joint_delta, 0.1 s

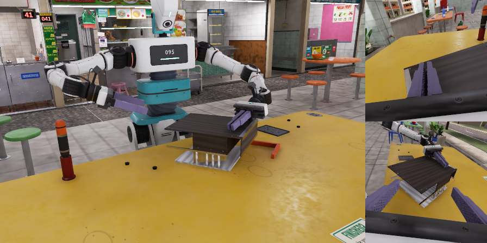R joints 59 75 -63 87 -29 67 -85, 488 -264 238, 20 91 -36, 98 -21 0, 128. L joints 64 31 -76 62 -29 36 -90, 664 26 159, 38 -89 -25, -92 -39 -3, 6. Torso joints 332. Base. Camera 1543 -577 500, -87 40 -29, 42 91 -4

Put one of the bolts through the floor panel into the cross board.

L498499501497500501497494
